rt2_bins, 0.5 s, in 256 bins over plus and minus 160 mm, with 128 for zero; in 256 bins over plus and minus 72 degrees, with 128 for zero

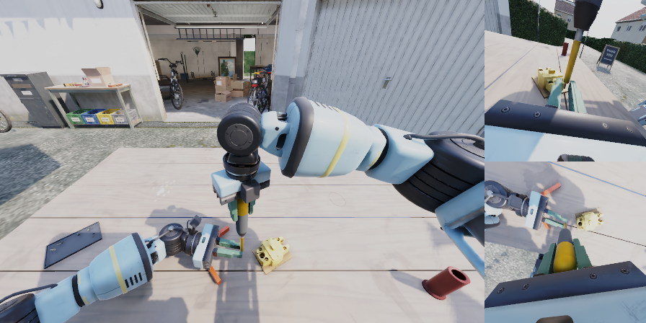R 457 1 252, 0 0 -100, 48 -88 0, 31. L 458 10 74, -13 -99 -6, -99 14 0, 14. Base. Camera 205 0 563, 83 0 -56, 0 -100 0

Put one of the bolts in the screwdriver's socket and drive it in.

0 129 125 155 128 128 128 254 128 125 128 130 128 128 175 128 128 128
